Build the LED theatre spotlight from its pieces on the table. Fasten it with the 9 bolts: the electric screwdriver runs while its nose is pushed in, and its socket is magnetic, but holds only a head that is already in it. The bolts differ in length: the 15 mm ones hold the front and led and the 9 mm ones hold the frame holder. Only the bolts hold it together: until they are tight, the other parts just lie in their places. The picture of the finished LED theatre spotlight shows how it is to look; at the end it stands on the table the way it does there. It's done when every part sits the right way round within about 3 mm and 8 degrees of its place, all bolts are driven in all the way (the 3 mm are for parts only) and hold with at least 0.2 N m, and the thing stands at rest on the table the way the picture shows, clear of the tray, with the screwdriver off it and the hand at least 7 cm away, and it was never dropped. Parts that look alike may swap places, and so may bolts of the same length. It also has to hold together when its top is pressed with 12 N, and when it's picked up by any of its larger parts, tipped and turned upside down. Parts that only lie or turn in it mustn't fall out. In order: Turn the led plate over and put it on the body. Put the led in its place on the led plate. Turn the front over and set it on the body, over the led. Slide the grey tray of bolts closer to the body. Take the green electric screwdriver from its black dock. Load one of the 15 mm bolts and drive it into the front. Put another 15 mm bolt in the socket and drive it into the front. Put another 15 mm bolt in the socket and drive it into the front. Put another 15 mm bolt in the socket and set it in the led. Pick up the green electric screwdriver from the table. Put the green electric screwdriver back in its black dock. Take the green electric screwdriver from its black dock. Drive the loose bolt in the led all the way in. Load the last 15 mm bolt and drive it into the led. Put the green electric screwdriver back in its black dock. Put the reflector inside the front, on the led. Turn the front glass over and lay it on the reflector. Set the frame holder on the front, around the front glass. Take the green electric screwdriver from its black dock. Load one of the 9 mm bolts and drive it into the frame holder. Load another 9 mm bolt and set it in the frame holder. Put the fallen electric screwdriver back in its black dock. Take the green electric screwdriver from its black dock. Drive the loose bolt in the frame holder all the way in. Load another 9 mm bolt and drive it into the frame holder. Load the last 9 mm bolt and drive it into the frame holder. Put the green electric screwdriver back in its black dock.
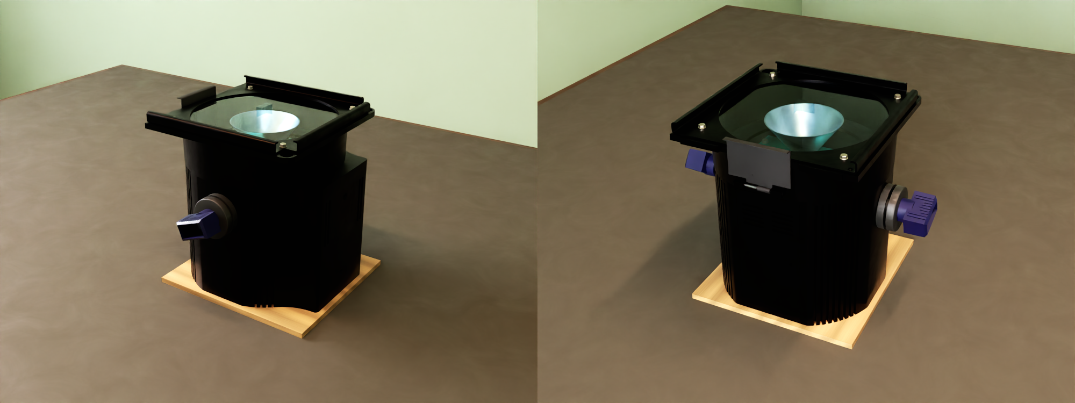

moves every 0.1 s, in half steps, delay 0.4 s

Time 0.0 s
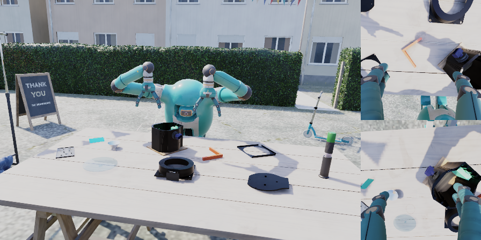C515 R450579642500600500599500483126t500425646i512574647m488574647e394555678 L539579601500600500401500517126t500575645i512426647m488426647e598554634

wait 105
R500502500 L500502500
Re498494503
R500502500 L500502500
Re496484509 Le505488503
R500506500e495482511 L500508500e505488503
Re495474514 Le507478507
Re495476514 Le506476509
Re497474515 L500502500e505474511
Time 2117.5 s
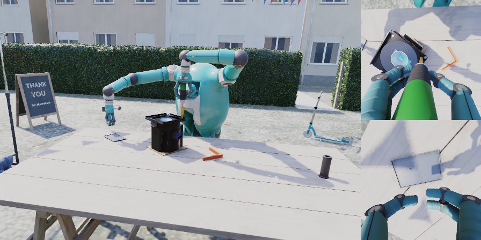C515 R383620658500600498561499420011t500487625i512516627m488515627e409549728 L505561621496600502597504476026t500522644i512478646m488479646e577503596

R501502498500500500500t500492506i500505505m500505505
hold
hold
Ri500502501
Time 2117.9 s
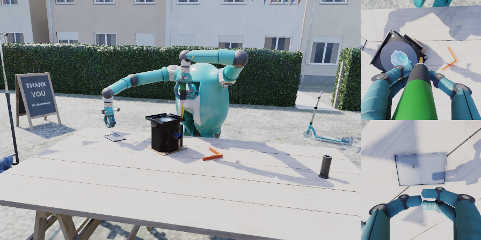C515 R382624659500600500569501428000t500494623i512508626m488508626e410551726 L504561621497600502597504476026t500522644i512478646m488479646e577503596

hold
hold
hold
hold
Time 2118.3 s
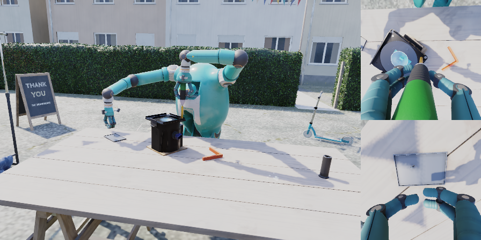C515 R382624658500600500569501428008t500487629i512512630m488512630e410551726 L505561621496600502597504476026t500522644i512478646m488479646e577503596

hold
hold
hold
hold
hold
hold
hold
Lm500516494
hold
hold
hold
hold
hold
hold
hold
hold
hold
hold
hold
hold
hold
Lm500515495
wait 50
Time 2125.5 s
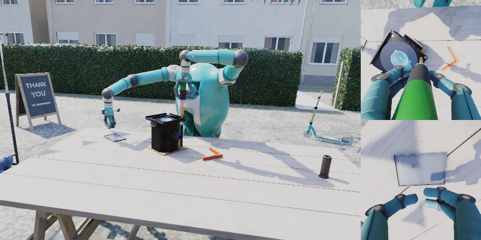C515 R382624658500600500569501428010t500486629i512513631m488513631e410551726 L505561621497600502597504476026t500522644i512478646m488479646e577503596

hold
hold
hold
hold
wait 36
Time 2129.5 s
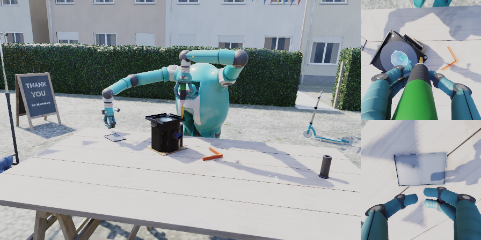C515 R382624658500600500569501428010t500486629i512513631m488513631e410551726 L505561621497600502597504476026t500522644i512478646m488479646e577503596

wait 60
R502502504500484500500
R506506512500462500500e494494515
R511510522500434500500
R515512527501412498500
R518516530501402498500
R518516530500400500500
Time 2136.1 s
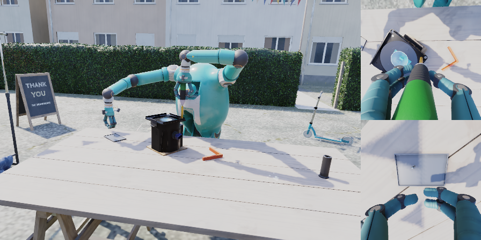C515 R383624659499600500575500434010t500486629i512513631m488513631e410551726 L505561621497600502597504476026t500522644i512478646m488479646e577503596

R517518529500408500500e494496530
R512522525501418498500
R507532517501442498500
R504546508500470500500
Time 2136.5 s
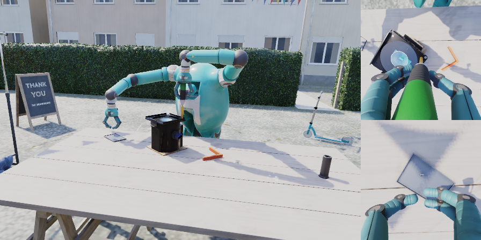C515 R386627665500600500600500493010t500486629i512513631m488513631e408551733 L505561621497600502597504476026t500522644i512478646m488479646e577503596

R500548503500488500500
R500540500
R500524500
hold
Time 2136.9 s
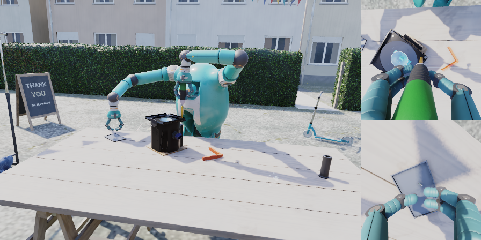C515 R388633670500600500590500544010t500486629i512513631m488513631e408552738 L505561621496600502597504476026t500522644i512478646m488479646e577503596

hold
R500500500
hold
hold
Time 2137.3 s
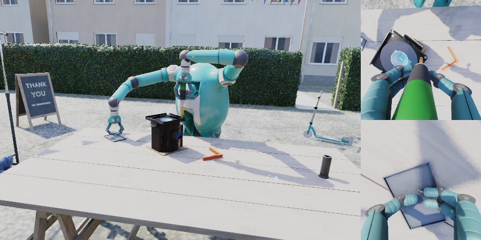C515 R388640670500600500588500547010t500486629i512513631m488513631e409556737 L505561621497600502597504476026t500522644i512478646m488479646e577503596

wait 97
Lt500479492
hold
hold
hold
hold
hold
hold
hold
hold
hold
hold
hold
hold
hold
hold
hold
hold
hold
hold
hold
hold
hold
hold
hold
hold
hold
hold
hold
R500508500500498500500
R500514500500494500500
R500516500500494500500
R500514500
R500512500
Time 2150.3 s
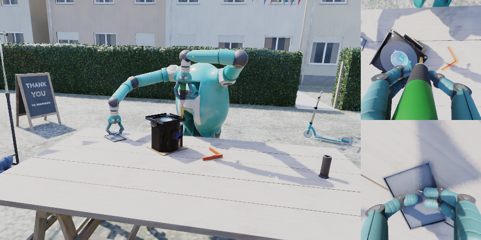C515 R388640670500600500589500546010t500486629i512513631m488513631e409556737 L505561621497600502597504476026t500522644i512478646m488479646e577503596

R500508500
hold
Rt500502500i500498500m500498500
R500506500i500499500m500499500
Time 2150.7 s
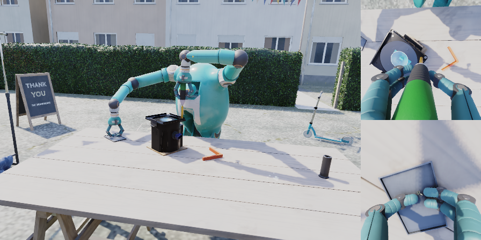C515 R388643670500600500587500549010t500486629i512513631m488513631e409558736 L505561621497600502597504476026t500522644i512478646m488479646e577503596

R498506499t500504499i500498499m500497499
Rt500505497i500497498m500496498
Rt500504498
Ri500497499
Rt500500501i500498500m500500501
Rt500501500i500497500m500499500
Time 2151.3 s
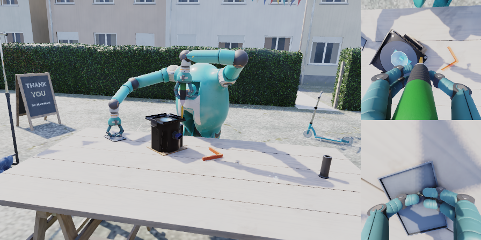C515 R388644670500600500587500549005t500489628i512511630m488511630e410558736 L505561621496600502597504476026t500522644i512478646m488479646e577503596

R500504500i500497500
Rt500502500m500498500
Rt500502500i500497500
Ri500497500
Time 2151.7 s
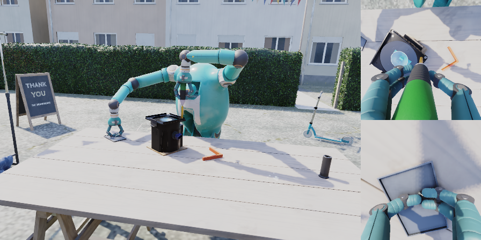C515 R388644670500600501587500549000t500492627i512510629m488509629e410558736 L505561621496600502597504476026t500522644i512478646m488479646e577503596

Rt500502500i500497500m500498500
Ri500497500
hold
hold
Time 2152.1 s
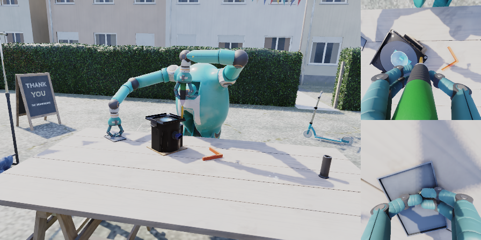C515 R388644670500600501587500549000t500494627i512509629m488507629e410558736 L505561621496600502597504476026t500522644i512478646m488479646e577503596

R500502500
hold
R499502502
hold
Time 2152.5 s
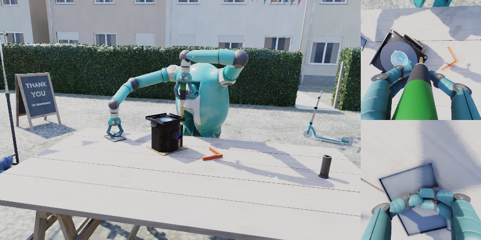C515 R388644670500600500587500549000t500495627i512506629m488506629e410558736 L505561621497600502597504476026t500522644i512478646m488479646e577503596

hold
hold
R500502500
hold
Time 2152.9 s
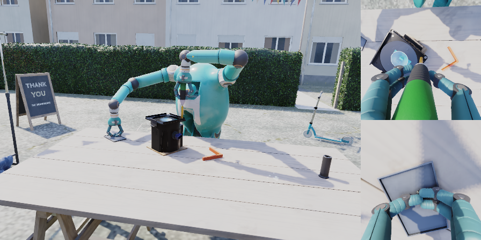C515 R388644670500600500587500549000t500495627i512506629m488506629e410558736 L505561621497600502597504476026t500522644i512478646m488479646e577503596

hold
hold
hold
hold
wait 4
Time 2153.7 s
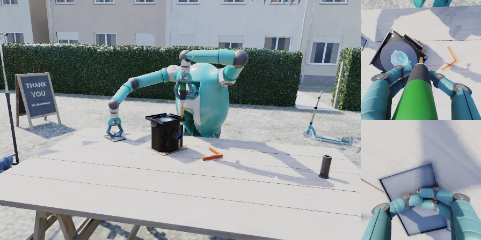C515 R388644670500600500587500549000t500495627i512505629m488506629e410558736 L505561621497600502597504476026t500522644i512478646m488479646e577503596

hold
hold
Rm500500501
hold
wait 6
